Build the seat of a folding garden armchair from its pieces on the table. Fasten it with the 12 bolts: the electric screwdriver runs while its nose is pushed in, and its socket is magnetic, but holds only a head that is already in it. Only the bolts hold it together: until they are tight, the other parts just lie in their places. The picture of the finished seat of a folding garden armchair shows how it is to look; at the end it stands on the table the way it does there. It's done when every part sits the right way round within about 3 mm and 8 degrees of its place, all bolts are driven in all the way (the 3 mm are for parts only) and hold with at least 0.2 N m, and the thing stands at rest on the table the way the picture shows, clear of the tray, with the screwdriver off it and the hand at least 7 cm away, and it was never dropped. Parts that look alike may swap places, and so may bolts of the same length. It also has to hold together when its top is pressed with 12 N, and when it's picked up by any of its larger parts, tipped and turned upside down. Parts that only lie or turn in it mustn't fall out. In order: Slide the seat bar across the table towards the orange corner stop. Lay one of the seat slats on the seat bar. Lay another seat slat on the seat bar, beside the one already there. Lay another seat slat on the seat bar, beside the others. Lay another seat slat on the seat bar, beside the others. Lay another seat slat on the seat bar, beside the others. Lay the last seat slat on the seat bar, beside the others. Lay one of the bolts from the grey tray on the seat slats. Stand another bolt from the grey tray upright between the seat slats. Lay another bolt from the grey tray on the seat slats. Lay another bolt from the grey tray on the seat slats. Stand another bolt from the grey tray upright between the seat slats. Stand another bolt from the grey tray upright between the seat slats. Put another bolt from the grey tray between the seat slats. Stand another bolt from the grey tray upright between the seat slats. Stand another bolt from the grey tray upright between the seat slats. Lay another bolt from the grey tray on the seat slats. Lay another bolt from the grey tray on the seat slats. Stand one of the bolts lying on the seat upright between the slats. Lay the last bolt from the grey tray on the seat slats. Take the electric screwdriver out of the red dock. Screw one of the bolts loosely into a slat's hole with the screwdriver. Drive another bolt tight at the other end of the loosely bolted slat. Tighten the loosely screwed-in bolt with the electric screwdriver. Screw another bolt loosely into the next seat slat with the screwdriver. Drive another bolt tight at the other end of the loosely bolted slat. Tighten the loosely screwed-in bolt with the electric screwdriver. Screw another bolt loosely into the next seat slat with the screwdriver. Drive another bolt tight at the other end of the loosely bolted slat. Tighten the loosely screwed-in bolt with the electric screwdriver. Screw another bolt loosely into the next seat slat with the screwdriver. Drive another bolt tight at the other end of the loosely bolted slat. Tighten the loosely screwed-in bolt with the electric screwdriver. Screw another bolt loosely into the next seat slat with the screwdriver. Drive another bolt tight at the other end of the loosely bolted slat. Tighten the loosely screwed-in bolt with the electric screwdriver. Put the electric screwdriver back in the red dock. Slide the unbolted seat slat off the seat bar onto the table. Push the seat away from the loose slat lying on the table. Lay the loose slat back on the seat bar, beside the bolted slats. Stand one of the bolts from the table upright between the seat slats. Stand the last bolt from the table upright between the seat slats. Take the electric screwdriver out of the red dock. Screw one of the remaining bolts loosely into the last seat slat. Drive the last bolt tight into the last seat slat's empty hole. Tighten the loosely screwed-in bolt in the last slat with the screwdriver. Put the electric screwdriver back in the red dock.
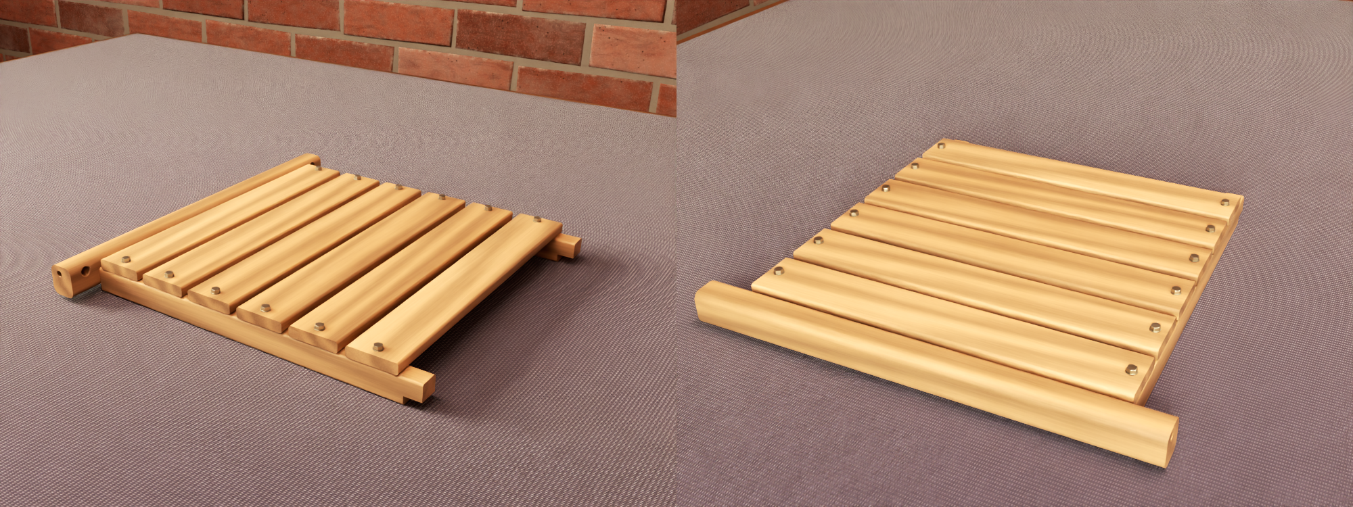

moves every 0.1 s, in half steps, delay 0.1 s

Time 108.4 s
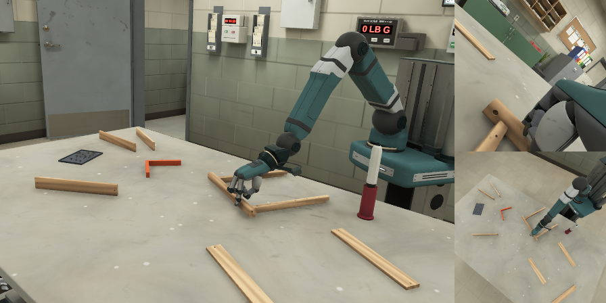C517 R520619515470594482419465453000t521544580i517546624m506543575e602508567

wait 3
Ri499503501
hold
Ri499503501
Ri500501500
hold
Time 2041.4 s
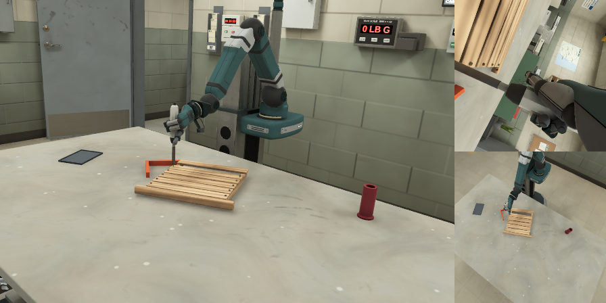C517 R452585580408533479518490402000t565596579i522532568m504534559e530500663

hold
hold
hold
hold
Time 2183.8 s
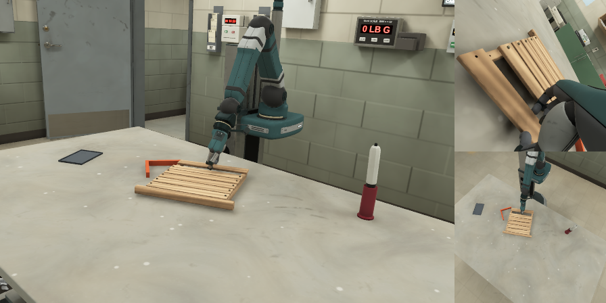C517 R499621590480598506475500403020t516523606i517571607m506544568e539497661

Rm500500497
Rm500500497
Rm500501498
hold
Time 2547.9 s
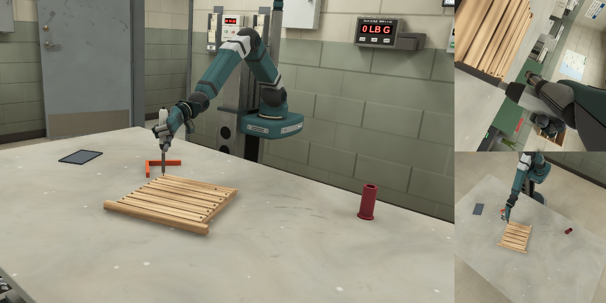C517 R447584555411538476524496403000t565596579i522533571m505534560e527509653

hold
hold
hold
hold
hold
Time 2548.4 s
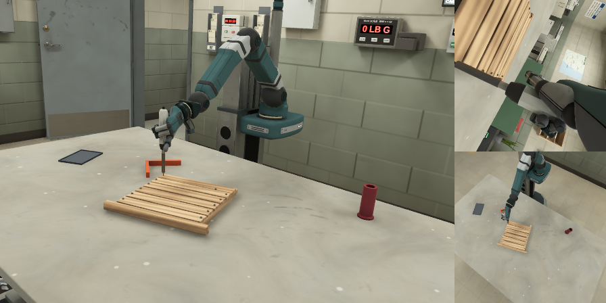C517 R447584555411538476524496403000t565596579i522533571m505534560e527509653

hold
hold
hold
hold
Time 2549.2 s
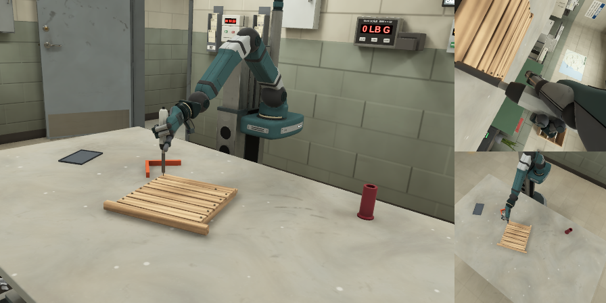C517 R447584555411538476524496403000t565596579i522533571m505534560e527509653

hold
hold
hold
hold
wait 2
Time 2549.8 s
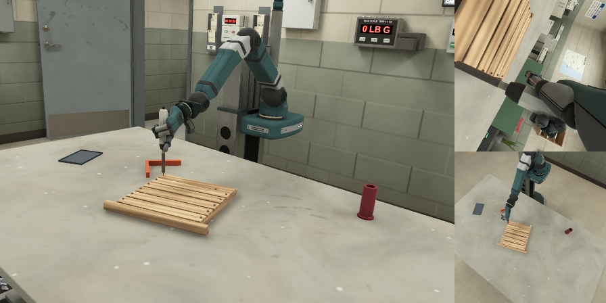C517 R447584555411538476524496403000t565596579i522533571m505534560e527509653

hold
hold
hold
hold
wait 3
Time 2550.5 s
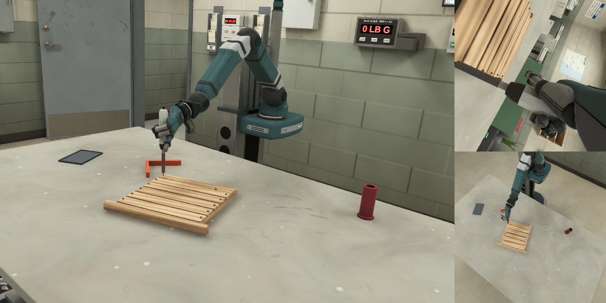C517 R447584555411538476524496403000t565596579i522533571m505534560e527509653

hold
hold
hold
hold
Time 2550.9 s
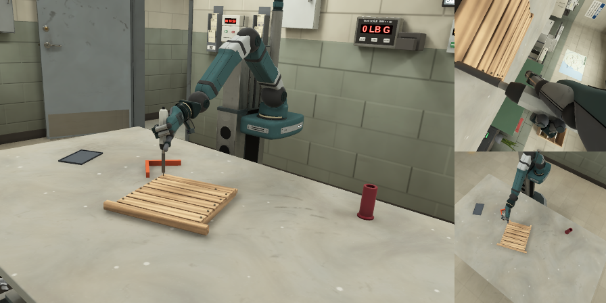C517 R447584555411538476524496403000t565596579i522533571m505534560e527509653

hold
hold
hold
hold
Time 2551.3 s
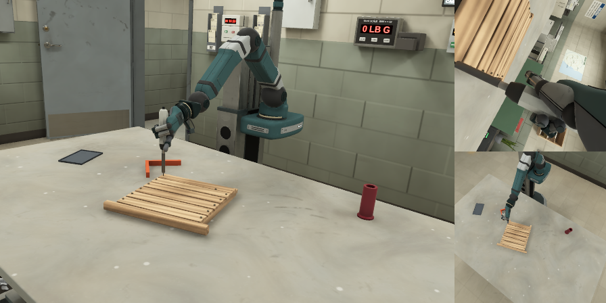C517 R447584555411538476524496403000t565596579i522533571m505534560e527509653

hold
hold
hold
hold
hold
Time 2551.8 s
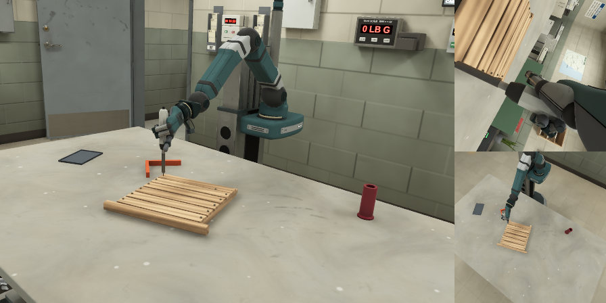C517 R447584555411538476524496403000t565596579i522533571m505534560e527509653

hold
hold
hold
hold
hold
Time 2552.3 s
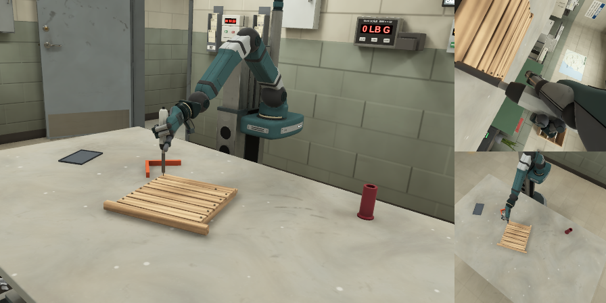C517 R447584555411538476524496403000t565596579i522533571m505534560e527509653

hold
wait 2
R500500500
R500500502
hold
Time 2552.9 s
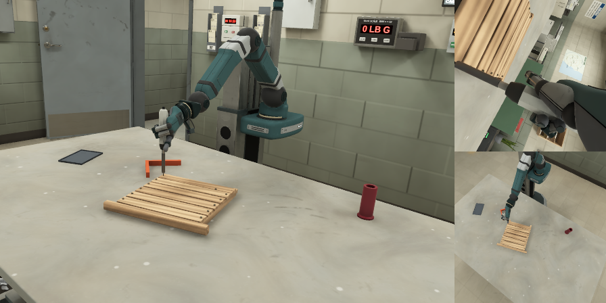C517 R447584555411538476524496403000t565596579i522533571m505534560e527509652

R500498504
hold
hold
R502500502
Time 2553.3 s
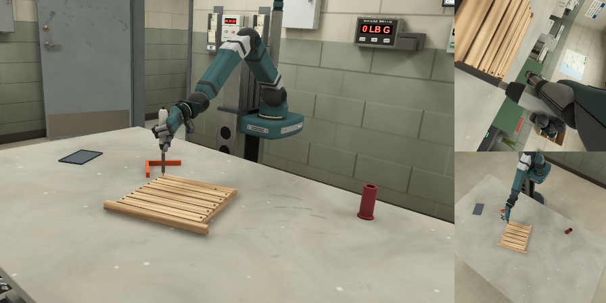C517 R447584555410538476524496403000t565596579i522533571m505534560e527509653

hold
R502500502
R502500502
R500502502
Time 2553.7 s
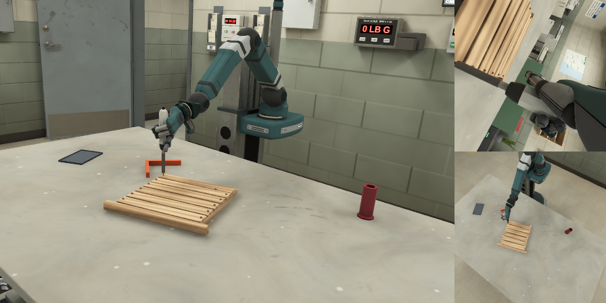C517 R447584556410538476524496403000t565596579i522533571m505534560e527509653

hold
R500502500
R502502500
R502502500
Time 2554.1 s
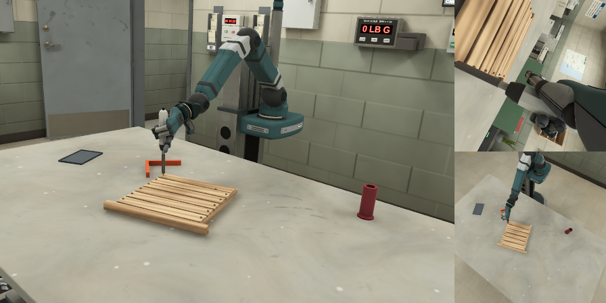C517 R447585556410538476524496403000t565596579i522533570m505534560e526509653

R500502500
hold
R500502500
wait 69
R500500500
R500498500
R500496500
hold
hold
R500498498
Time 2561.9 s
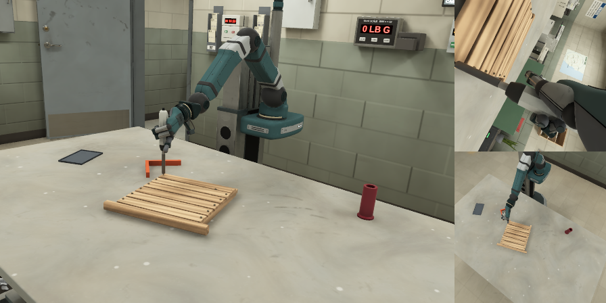C517 R447585556411538476524496403000t565596579i522533570m505534560e526509653

R502500498
hold
R502500500
R500502500
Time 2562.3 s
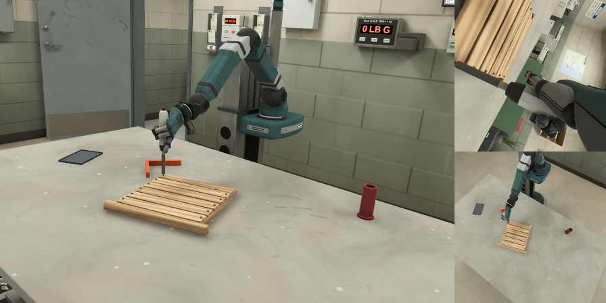C517 R447585556410538476524496403000t565596579i522533570m505534560e526509652

hold
hold
hold
hold
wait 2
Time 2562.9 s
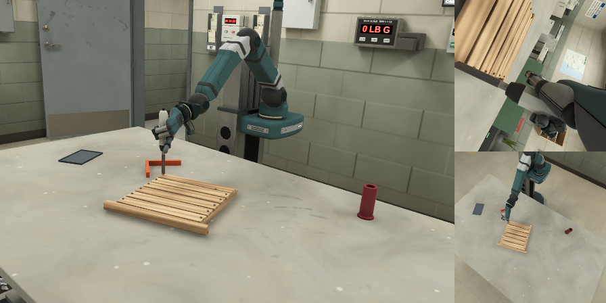C517 R447585556411538476524496403000t565596579i522533570m505534560e526509652

hold
hold
hold
hold
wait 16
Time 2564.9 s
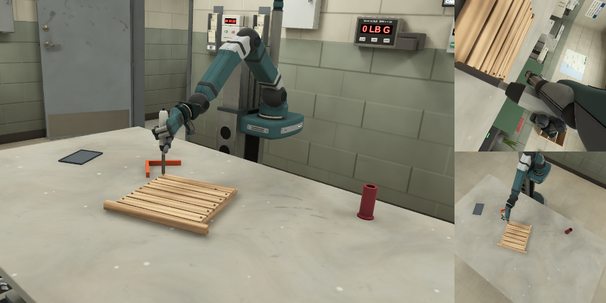C517 R447585556411538476524496403000t565596579i522533570m505534560e526509652

hold
hold
hold
hold
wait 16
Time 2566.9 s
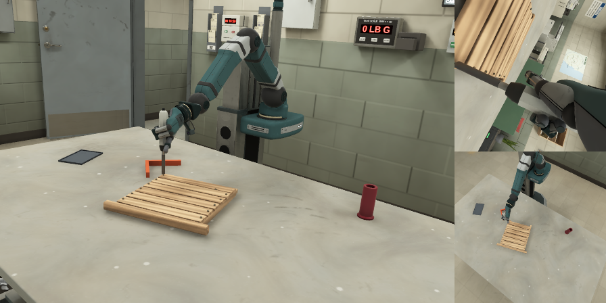C517 R447585556411538476524496403000t565596579i522533570m505534560e526509652

hold
hold
hold
hold
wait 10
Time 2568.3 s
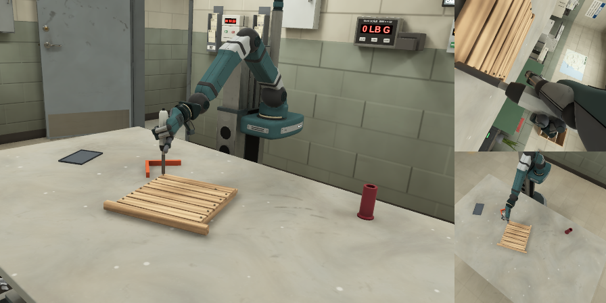C517 R447585556411538476524496403000t565596579i522533570m505534560e526509652

hold
hold
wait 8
R502502500
R502506502
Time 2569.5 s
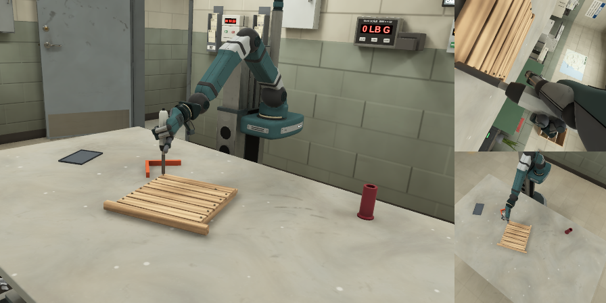C517 R447585556411538476524496403000t565596579i522533570m505534560e526509652

R500508502
R500510500
R500510500
R500510500500500500500
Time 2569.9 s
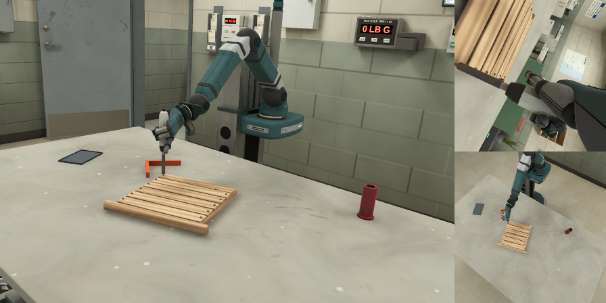C517 R447586556411538476524496403000t565596579i521533570m505534559e526510652

hold
R498508500
hold
hold
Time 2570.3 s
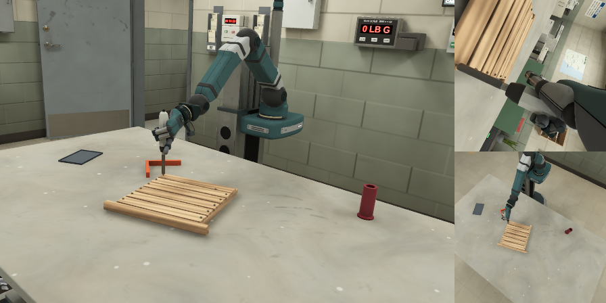C517 R447586556411538476524496403000t565596579i521532570m505534559e526510652

hold
hold
R500508500
hold
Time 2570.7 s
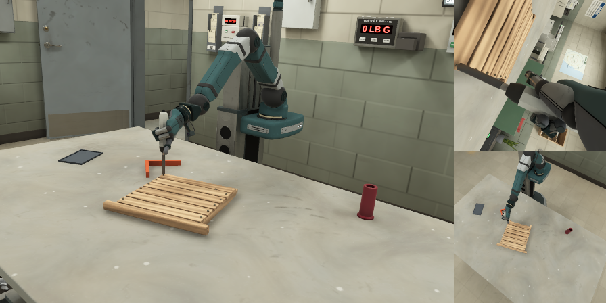C517 R447587556411538476524496403000t565596579i521532570m505534559e526510652

R500506500
hold
hold
hold
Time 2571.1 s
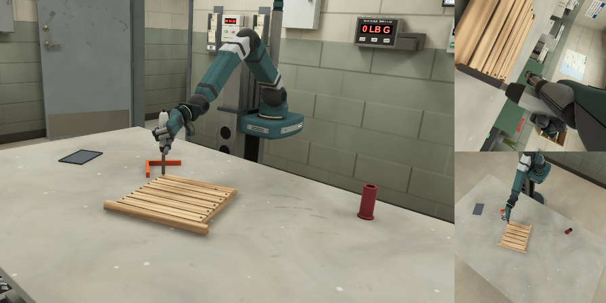C517 R447587555411538476524496403000t565596579i521532570m505534559e526510652

hold
hold
R500506502
R498508502
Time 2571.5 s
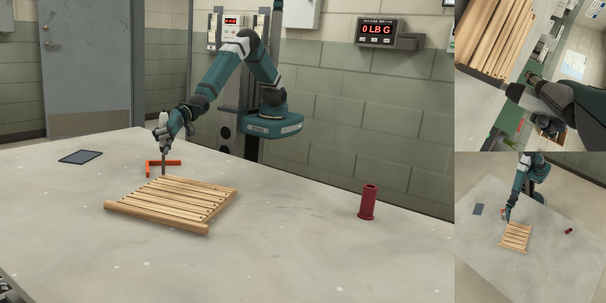C517 R447587555411538476524496403000t565596579i521532570m505534559e526510652

hold
hold
hold
hold
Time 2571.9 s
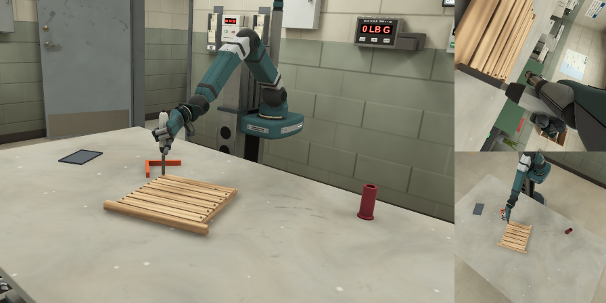C517 R447587556411538476524496403000t565596579i521532570m505534559e526510652

hold
hold
hold
R500502500
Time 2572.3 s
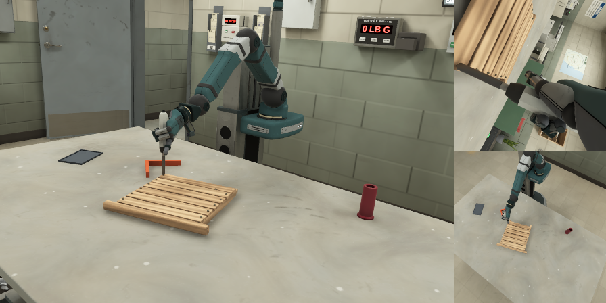C517 R447587556411538476524496403000t565596579i521532570m505534559e526510652

R500498500
R498498500
R498498500
hold
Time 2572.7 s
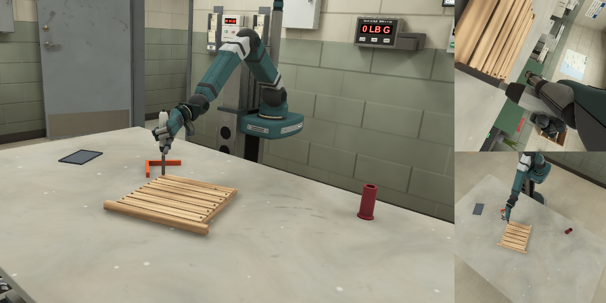C517 R447586556411538476524496403000t565596579i521532570m505534559e526510652

hold
hold
hold
hold
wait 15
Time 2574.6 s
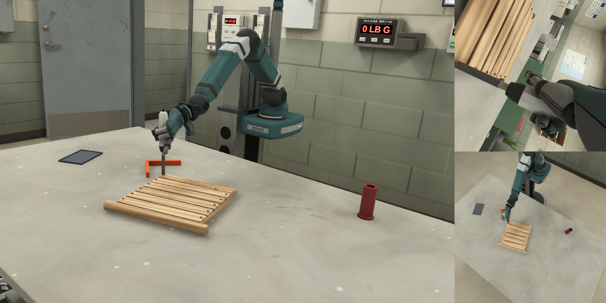C517 R447586556411538476524496403000t565596579i521532570m505534559e526510652

hold
hold
hold
hold
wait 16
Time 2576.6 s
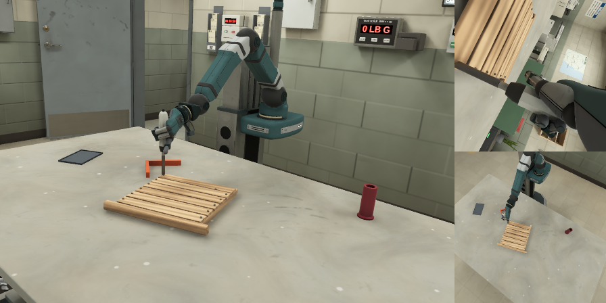C517 R447586556411538476524496403000t565596579i521532570m505534559e526510652

hold
hold
hold
hold
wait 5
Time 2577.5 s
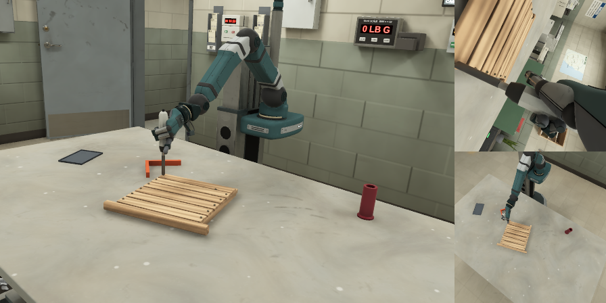C517 R447586556411538476524496403000t565596579i521532570m505534559e526510652

hold
hold
hold
hold
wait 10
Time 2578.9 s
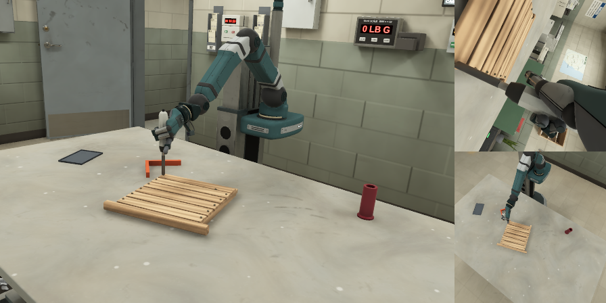C517 R447586556411538476524496403000t565596579i521532570m505534559e526510652

hold
hold
hold
hold
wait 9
